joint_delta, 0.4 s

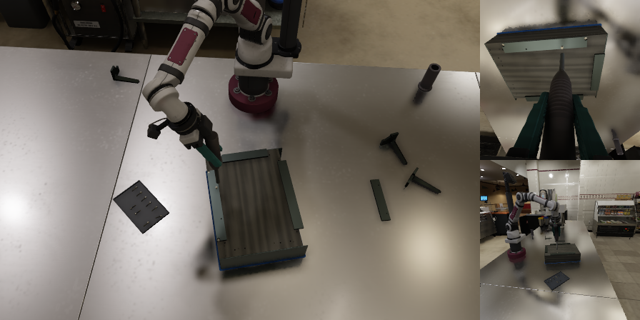R joints 22 32 76 -9 101 -151, 422 -68 248, -3 42 -91, -100 -7 0, 32. Camera 981 36 1108, -54 -5 -84, -8 100 0

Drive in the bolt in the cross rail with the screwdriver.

R500501503502496501468
